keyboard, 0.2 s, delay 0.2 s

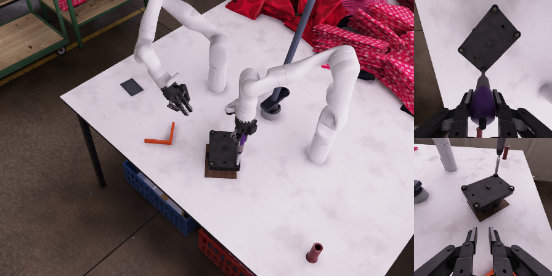R -47 1373 1267, 62 67 -41, -56 0 -83, 21. L 183 1285 1031, 0 100 0, 76 0 66, 34. Camera 1573, 3 78 63, 100 -3 0

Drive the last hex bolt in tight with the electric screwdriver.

L> f3 e8 x14
